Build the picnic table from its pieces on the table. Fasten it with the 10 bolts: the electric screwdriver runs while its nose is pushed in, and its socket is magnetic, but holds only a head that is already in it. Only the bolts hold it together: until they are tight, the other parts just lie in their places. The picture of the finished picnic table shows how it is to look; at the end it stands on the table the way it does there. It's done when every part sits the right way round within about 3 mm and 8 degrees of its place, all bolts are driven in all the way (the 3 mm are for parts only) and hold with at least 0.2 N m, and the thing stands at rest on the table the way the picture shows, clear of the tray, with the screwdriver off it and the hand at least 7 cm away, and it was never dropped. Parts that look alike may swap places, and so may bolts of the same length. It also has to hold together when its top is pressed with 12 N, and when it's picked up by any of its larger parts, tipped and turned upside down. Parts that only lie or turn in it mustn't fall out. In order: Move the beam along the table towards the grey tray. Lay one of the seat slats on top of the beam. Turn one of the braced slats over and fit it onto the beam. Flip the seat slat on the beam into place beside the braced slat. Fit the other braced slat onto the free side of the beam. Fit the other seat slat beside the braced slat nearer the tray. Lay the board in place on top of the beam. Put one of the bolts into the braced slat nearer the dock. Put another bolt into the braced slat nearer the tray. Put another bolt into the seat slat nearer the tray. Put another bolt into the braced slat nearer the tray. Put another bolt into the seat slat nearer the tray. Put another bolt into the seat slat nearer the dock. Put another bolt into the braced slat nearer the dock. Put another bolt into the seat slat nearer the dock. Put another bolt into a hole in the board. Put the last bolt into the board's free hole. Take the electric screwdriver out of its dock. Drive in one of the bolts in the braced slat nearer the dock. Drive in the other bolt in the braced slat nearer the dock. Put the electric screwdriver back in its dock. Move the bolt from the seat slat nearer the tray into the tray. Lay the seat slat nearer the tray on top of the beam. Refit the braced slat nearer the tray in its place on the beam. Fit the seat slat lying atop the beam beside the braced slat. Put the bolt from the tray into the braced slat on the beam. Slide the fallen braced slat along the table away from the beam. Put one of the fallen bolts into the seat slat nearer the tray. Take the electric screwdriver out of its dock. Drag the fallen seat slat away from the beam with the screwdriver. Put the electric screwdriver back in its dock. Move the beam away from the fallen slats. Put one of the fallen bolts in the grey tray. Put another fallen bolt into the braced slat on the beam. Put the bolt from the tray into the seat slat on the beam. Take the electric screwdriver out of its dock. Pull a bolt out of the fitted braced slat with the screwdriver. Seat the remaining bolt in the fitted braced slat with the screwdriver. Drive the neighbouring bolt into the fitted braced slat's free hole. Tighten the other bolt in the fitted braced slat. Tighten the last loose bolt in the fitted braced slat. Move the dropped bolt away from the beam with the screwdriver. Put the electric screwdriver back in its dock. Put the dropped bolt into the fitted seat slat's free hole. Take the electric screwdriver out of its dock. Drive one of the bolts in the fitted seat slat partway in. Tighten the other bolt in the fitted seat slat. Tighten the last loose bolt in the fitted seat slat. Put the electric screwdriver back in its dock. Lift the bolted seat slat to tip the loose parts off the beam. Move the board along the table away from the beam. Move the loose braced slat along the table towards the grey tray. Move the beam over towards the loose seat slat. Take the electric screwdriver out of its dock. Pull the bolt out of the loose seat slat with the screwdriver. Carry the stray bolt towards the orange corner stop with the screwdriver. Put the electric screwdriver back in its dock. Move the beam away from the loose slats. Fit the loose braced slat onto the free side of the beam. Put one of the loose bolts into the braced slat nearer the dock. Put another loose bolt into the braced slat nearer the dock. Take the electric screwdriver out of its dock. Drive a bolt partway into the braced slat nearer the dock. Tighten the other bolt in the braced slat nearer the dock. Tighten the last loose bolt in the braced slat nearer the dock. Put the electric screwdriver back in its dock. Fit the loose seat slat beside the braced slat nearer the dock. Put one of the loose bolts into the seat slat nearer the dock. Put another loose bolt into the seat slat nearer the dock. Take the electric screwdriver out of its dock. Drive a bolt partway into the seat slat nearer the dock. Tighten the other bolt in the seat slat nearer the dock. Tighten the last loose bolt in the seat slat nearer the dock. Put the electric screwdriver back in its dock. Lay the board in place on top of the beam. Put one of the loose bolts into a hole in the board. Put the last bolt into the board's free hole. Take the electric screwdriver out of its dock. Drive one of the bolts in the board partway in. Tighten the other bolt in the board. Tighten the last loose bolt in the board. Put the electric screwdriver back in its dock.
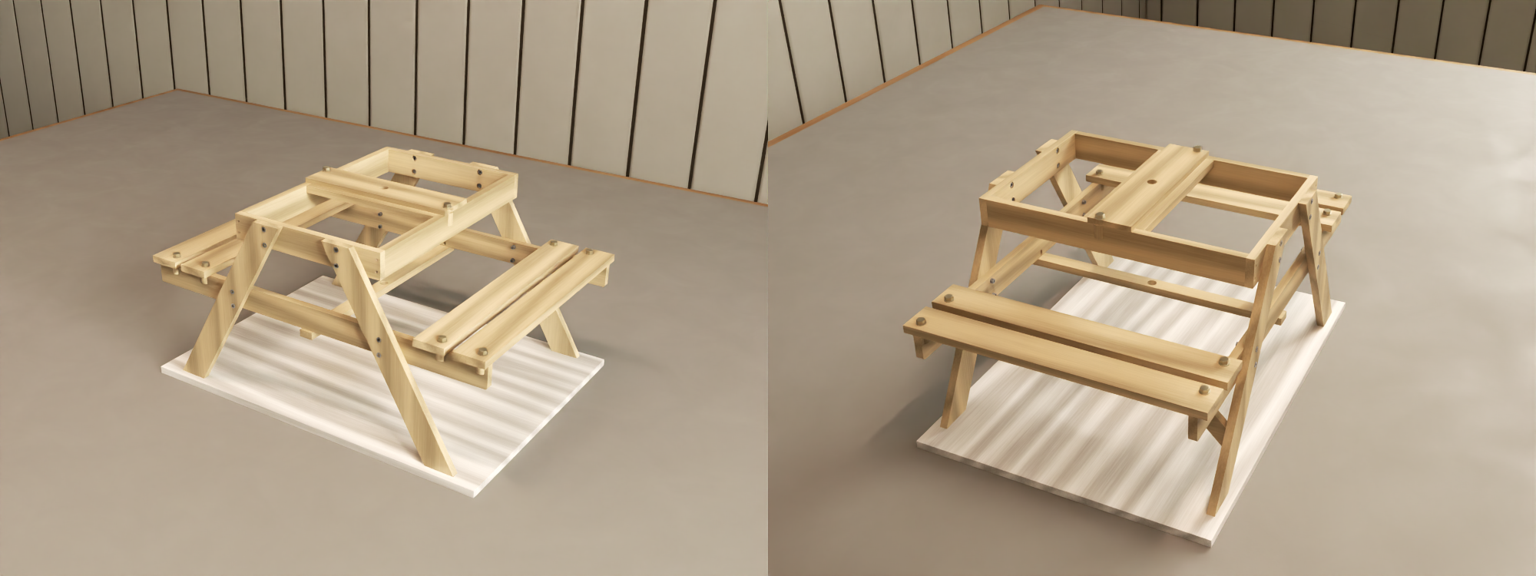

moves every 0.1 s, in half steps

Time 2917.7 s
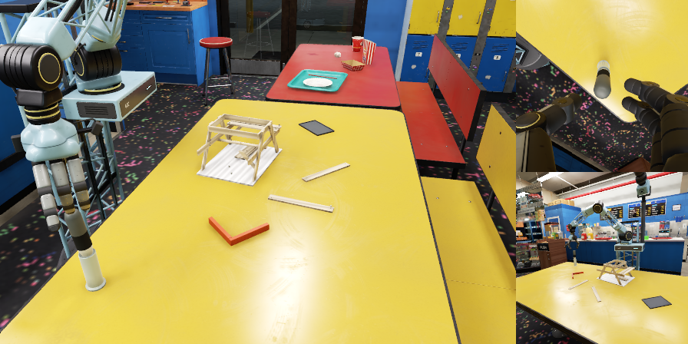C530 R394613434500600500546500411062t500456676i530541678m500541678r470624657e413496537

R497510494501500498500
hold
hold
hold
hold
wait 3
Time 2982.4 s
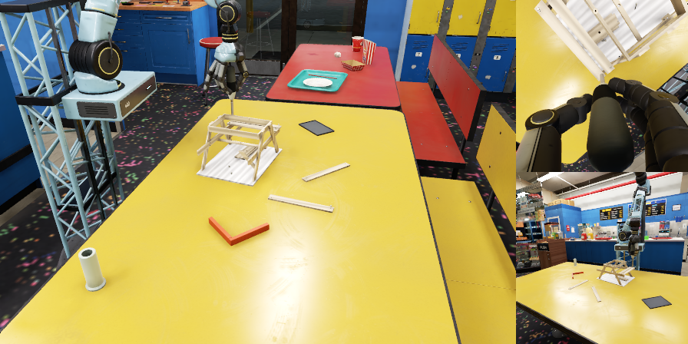C530 R471618638498600498409497458024t500478675i530518678m500526678r470595677e389468650

hold
hold
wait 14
R498496499
hold
hold
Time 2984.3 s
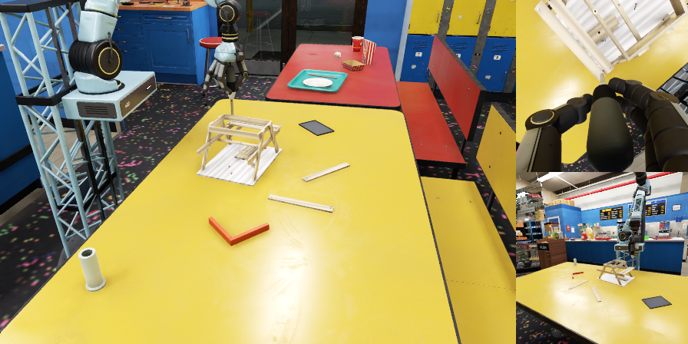C530 R471617638498600498409497458024t500478675i530518677m500526678r470595677e389468649

hold
hold
hold
hold
hold
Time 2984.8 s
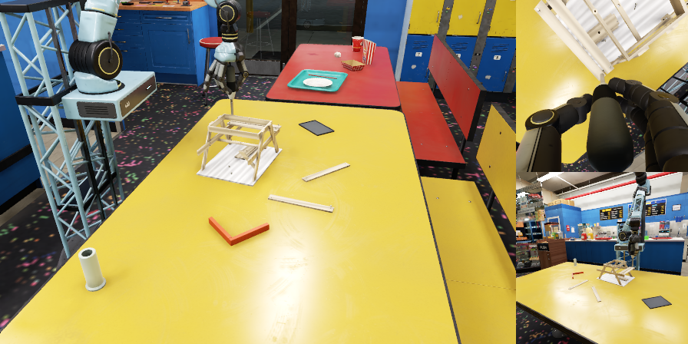C530 R471617638498600498409497458024t500478675i530518677m500526678r470595677e389468649

hold
hold
hold
hold
hold
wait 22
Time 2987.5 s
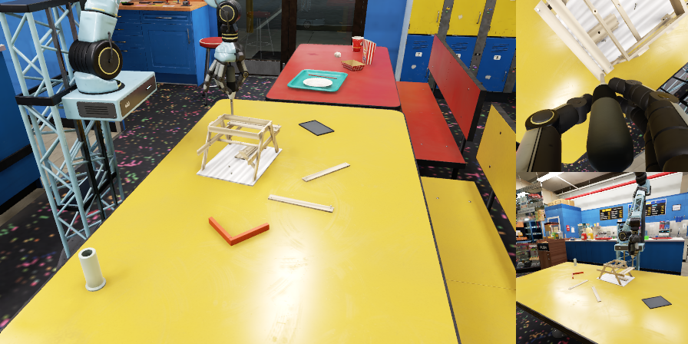C530 R471617638498600498409497458024t500478675i530518677m500526678r470595677e389468649

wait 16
R500496500
hold
hold
hold
hold
hold
hold
hold
hold
hold
hold
hold
hold
hold
hold
hold
R502498501
hold
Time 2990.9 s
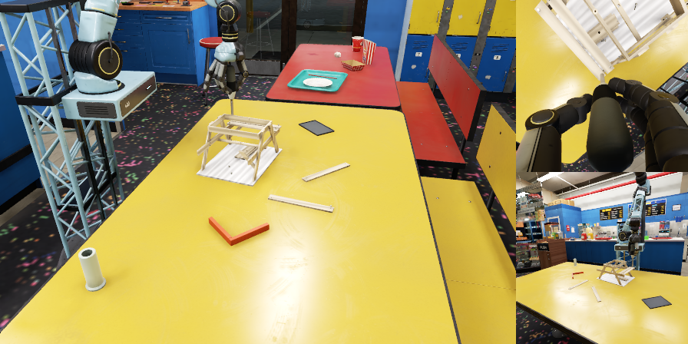C530 R471617639498600498409497458024t500478675i530518677m500526678r470595677e389468649

R502498501
hold
hold
hold
hold
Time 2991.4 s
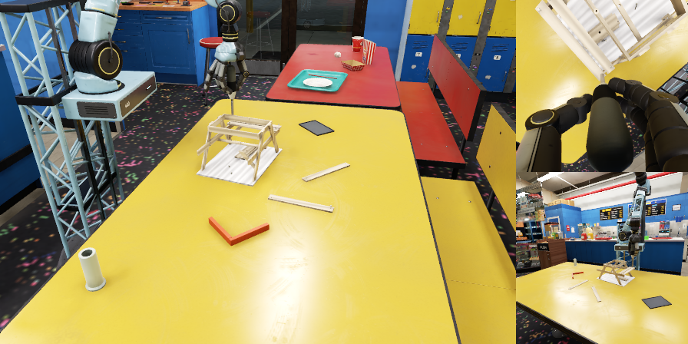C530 R472617639498600498409497458024t500478675i530518677m500526678r470595677e389468650

hold
hold
hold
hold
hold
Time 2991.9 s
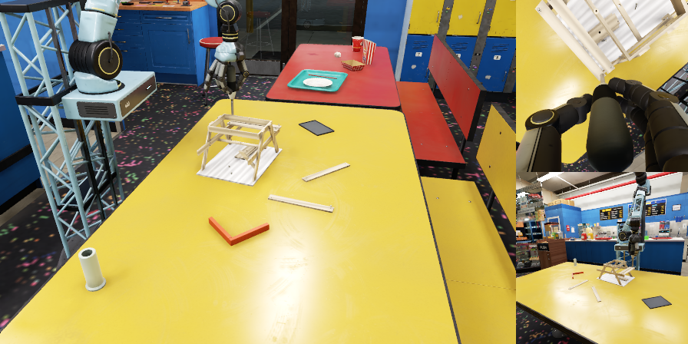C530 R472617639498600498409497458024t500478675i530518677m500526678r470595677e389468650

hold
hold
hold
hold
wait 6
R499498502
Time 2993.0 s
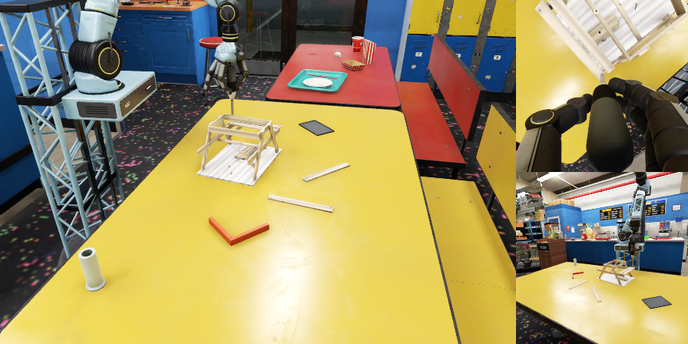C530 R471617639498600498409497458024t500478675i530518677m500526678r470595677e389468650

hold
hold
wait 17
R498500499
hold
R501500498
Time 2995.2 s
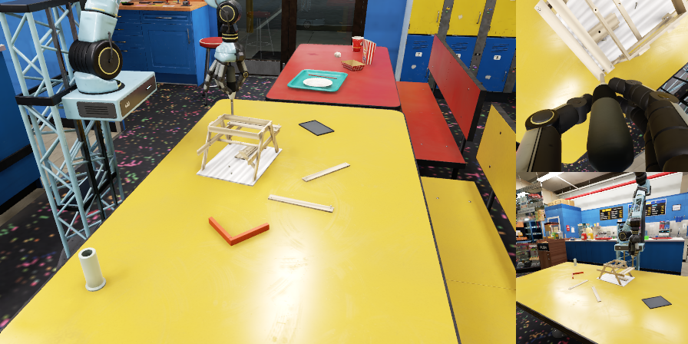C530 R471618639498600498409497458024t500478675i530518677m500526678r470595677e389469650

R501500498
hold
hold
hold
hold
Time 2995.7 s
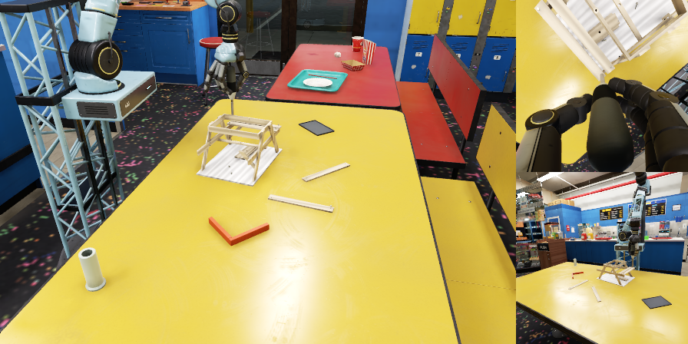C530 R471618639498600498409497458024t500478675i530518677m500526678r470595677e390469650

hold
hold
hold
hold
hold
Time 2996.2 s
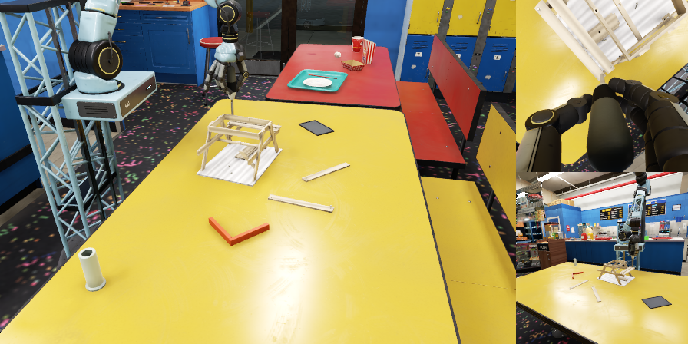C530 R471618639498600498409497458024t500478675i530518677m500526678r470595677e390469650

hold
hold
hold
hold
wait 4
R500500500500494500500
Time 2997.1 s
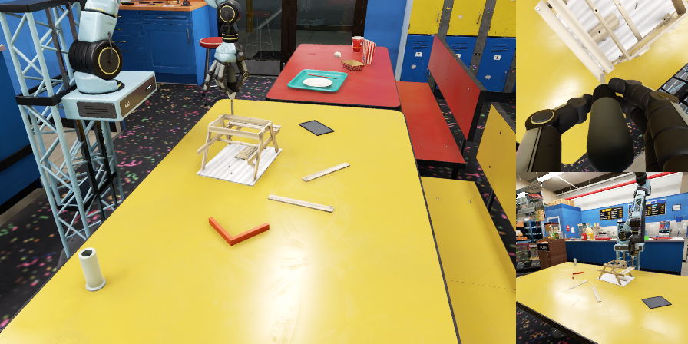C530 R471618639498600498409497458024t500478675i530518677m500526678r470595677e390469650

R498498499500470500500
R495498497500446500500
R493498496500438500500
R493498496500436500500
R495498497500436500500
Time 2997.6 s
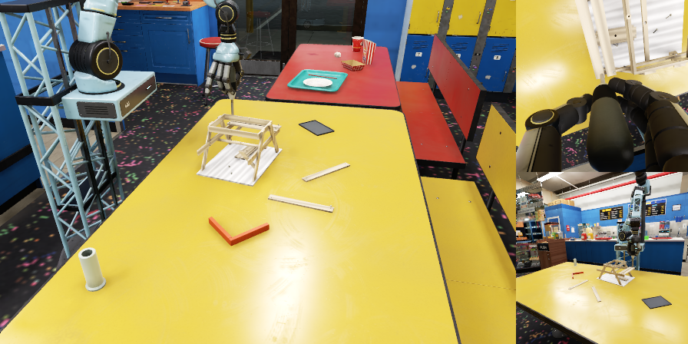C530 R470618638499600497442497419024t500478675i530518677m500526678r470595677e389466644

R496498495500438500500
R494498494500438500500
R496498495500436500500
R498498495500436500500
R498498495500438500500
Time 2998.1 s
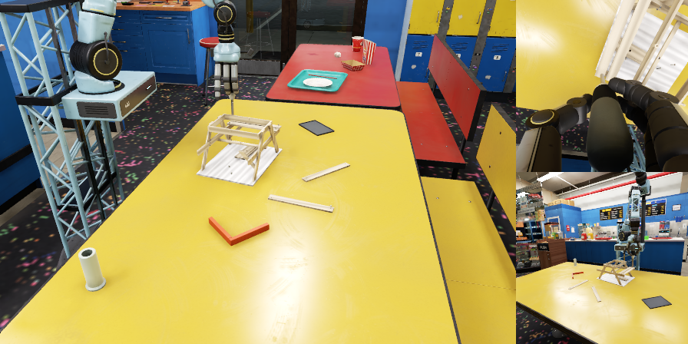C530 R469618637501600497499497400024t500478675i530518677m500526678r470595677e389464636

R497498494500438500500
R499498493500438500500
R502498492500436500500
R502498492500436500500
R502498492500438500500
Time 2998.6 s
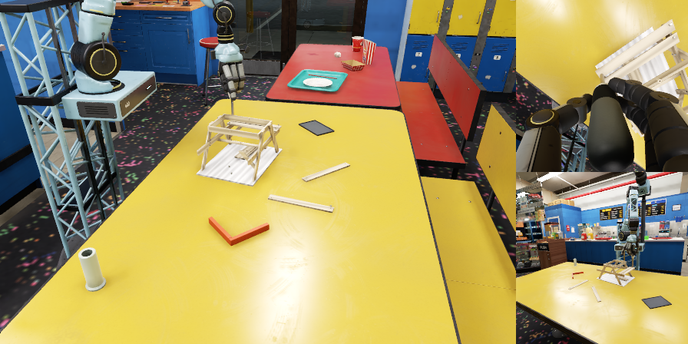C530 R469618635502600498556497417024t500478675i530518677m500526678r470595677e390463631

R501498494500438500500
R503500495500436500500e501500489
R503500495500436500500
R505500496500438500500
R506498497500438500500
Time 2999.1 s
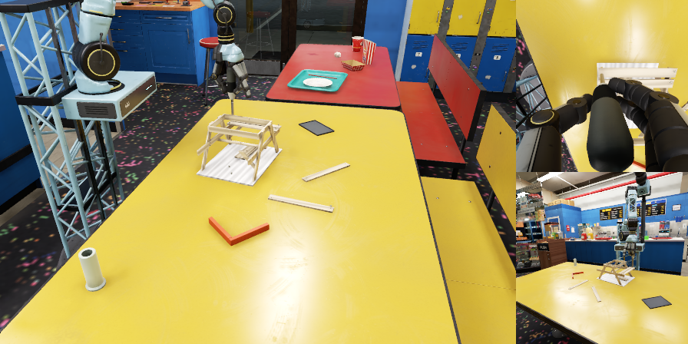C530 R470618634503600499593497463024t500478675i530518677m500526678r470595677e391463627

R506498497500436500500
R504498497500436500500
R504498497502436501500
R505498498503436499500
R505498498501438498500
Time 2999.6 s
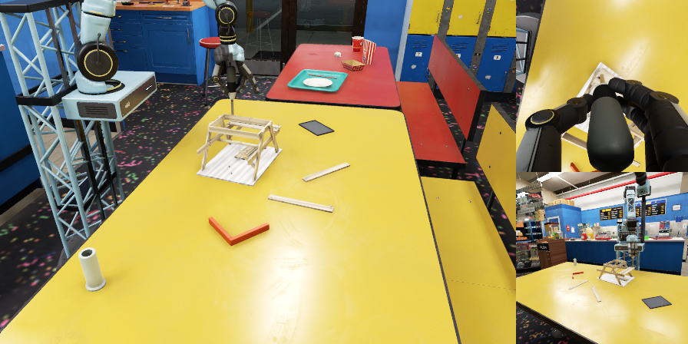C530 R472618633502600502598497517024t500478675i530518678m500526678r470595677e393463623

R504498500500438500500
R506498501500436500500
R508500502500436500500
R506500501500436500500
R505500503500436500500
